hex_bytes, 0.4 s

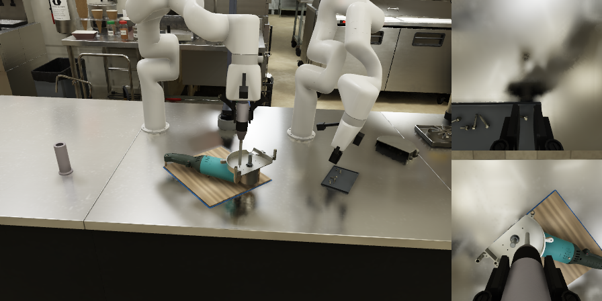R 61 405 964, 0 98 -18, -100 1 5, 38. L 422 615 1099, -17 98 11, 55 0 84, 15. Camera 674, 1 48 88, 100 -3 0

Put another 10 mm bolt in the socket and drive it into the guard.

8157FB7EC800800800FFF800800800800800800D4D
